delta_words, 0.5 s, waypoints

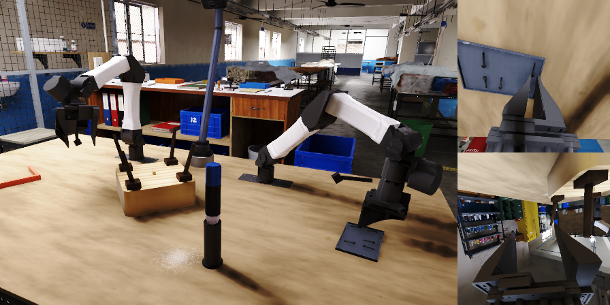R -463 282 965, 51 41 -76, 80 9 59, 74. L 369 437 768, -8 100 5, 50 0 87, 11. Camera 1220, 0 30 95, 100 -2 0

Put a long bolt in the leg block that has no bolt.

R right 0 tipaway 1 L left 2 down 2 near 2
